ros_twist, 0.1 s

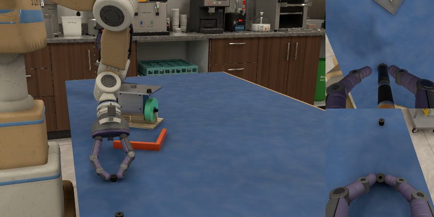R 259 -436 775, -6 -72 -69, -100 8 0, 13, tips 0 -14 147, 0 15 147. L 360 350 956, 1 0 -100, 98 -17 1, 26, tips 0 22 146, 0 -21 147. Base. Camera 167 -1175 1139, 26 93 -27, 96 -27 0

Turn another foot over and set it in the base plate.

right_twist: {linear: {x: 0.000, y: 0.000, z: 0.000}, angular: {x: 0.00, y: 0.00, z: 0.00}}
right_gripper: {position: 0.000}
right_thumb: {thumb_x: 0.000, thumb_y: 0.022, thumb_z: 0.000}
right_index: {index_x: 0.000, index_y: -0.020, index_z: 0.001}
left_twist: {linear: {x: 0.000, y: 0.000, z: 0.000}, angular: {x: 0.00, y: 0.00, z: 0.00}}
left_gripper: {position: 0.027}
left_thumb: {thumb_x: 0.000, thumb_y: 0.000, thumb_z: 0.000}
left_index: {index_x: 0.000, index_y: 0.000, index_z: 0.000}
cmd_vel: {linear: {x: 0.000, y: 0.000}, angular: {z: 0.00}}
